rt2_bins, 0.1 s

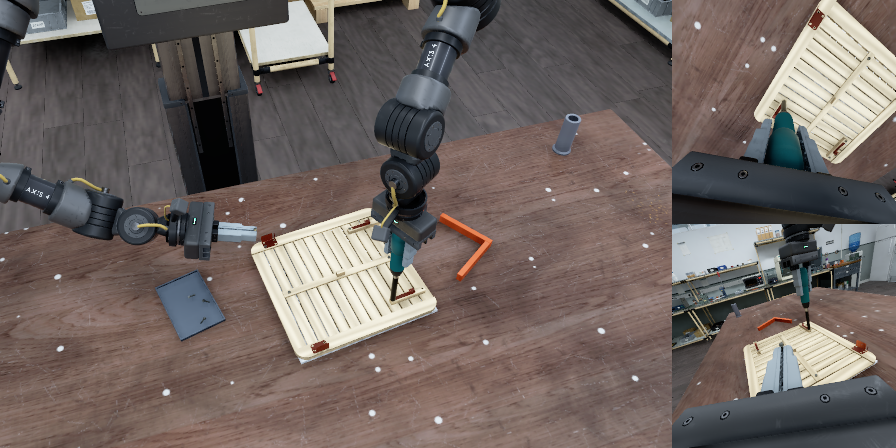R 429 1 153, 26 95 -17, 97 -26 0, 2. L 582 248 175, 1 0 -100, -90 -43 0, 34. Base. Camera 1189 -86 1007, -63 22 -74, 32 95 1

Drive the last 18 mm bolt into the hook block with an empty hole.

0 128 128 128 128 128 128 249 128 129 128 128 128 128 254 128 128 128
